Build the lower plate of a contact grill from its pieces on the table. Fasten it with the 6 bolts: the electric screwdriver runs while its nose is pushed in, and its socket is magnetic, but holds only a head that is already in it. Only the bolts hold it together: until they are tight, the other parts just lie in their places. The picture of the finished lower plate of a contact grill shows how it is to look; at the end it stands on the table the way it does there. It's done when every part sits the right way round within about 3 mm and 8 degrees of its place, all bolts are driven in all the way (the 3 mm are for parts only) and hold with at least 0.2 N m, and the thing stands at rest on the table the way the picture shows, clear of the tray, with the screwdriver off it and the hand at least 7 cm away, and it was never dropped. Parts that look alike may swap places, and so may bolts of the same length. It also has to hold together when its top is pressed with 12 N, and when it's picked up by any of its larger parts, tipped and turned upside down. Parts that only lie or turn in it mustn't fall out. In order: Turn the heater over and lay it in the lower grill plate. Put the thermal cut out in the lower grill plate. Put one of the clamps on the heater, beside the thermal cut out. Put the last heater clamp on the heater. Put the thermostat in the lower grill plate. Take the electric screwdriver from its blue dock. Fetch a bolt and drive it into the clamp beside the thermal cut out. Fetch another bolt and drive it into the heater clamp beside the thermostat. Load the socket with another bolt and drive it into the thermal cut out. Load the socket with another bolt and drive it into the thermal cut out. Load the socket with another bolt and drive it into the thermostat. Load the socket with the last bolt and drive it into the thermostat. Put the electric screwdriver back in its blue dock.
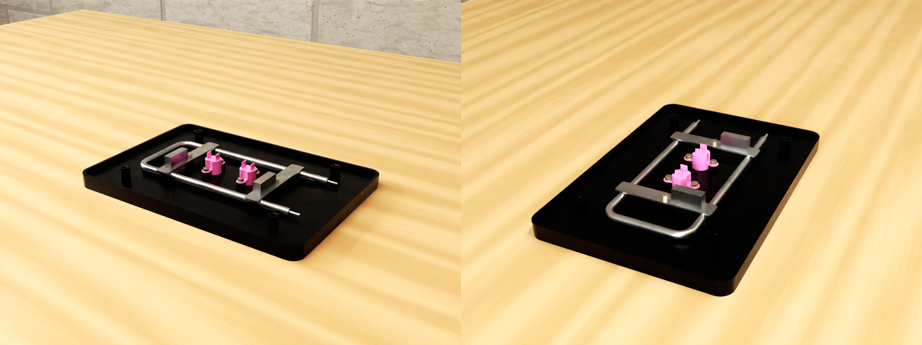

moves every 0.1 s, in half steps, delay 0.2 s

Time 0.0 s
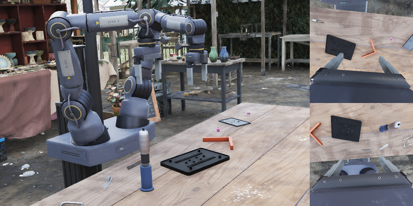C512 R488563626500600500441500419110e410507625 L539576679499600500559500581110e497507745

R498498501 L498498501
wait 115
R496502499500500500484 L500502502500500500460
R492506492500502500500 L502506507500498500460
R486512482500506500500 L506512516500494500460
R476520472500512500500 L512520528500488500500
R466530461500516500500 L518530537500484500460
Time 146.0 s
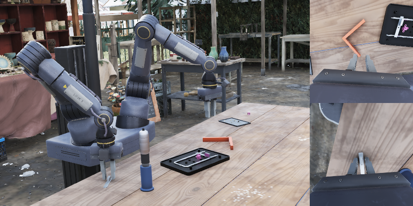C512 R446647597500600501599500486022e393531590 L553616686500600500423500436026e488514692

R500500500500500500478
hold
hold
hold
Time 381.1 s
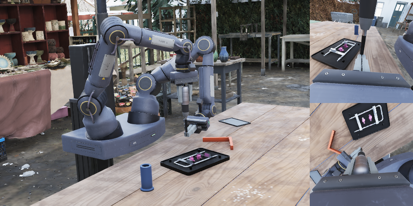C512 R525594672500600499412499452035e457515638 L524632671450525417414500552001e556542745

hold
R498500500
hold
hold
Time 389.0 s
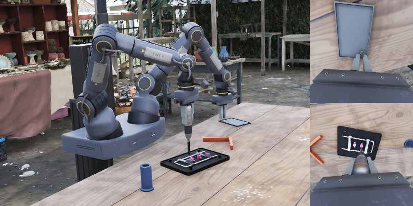C512 R524606632500600499441499419035e450521622 L582644782500600500414500450010e542525752

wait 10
R498500500
R498502500
R498502500
R498502501
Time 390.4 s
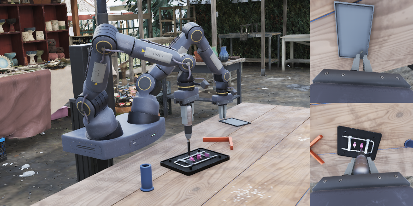C512 R524607632500600499441499419035e450521622 L582644782500600500414500450010e542525752

R498504501e502506492
R498504501
R498504500
R498502500 L498498500
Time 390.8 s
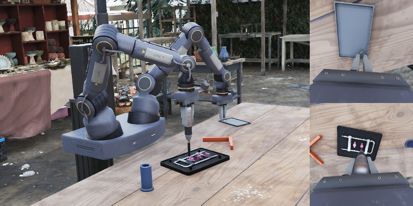C512 R524608632500600499441499419035e451522621 L582644782500600500414500450010e542525752

R498502500
R498502500
R498502500
R498502500
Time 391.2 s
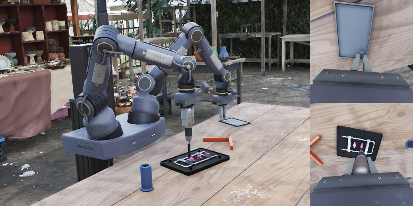C512 R524609632500600499441499419035e451522621 L582644782500600500414500450010e542525752

R498502500
R498502500
R498496500
hold
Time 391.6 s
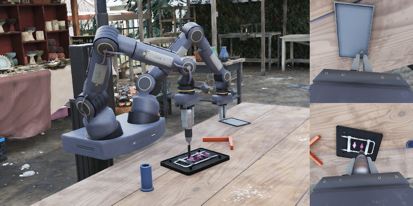C512 R524610632500600499441499419035e451523620 L582645782500600500414500450010e542525752

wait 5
R498498501
R498500501
hold
hold
hold
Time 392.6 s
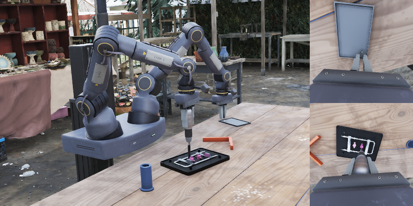C512 R524610632500600499441499419035e451522621 L582644782500600500414500450010e542525752

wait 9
R496502499
R496506499
R498508500
R498510500
hold
hold
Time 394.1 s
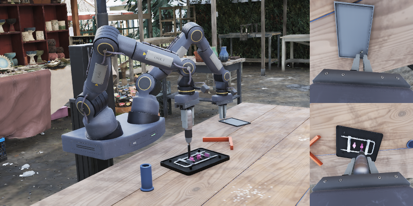C512 R524611632500600499441499419035e452523620 L582644782500600500414500450010e542525752

hold
hold
hold
hold
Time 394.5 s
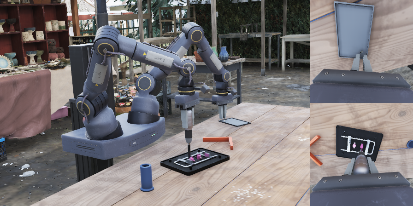C512 R524611632500600499441499419035e452523620 L582645782500600500414500450010e542525752

hold
R496506499
hold
hold
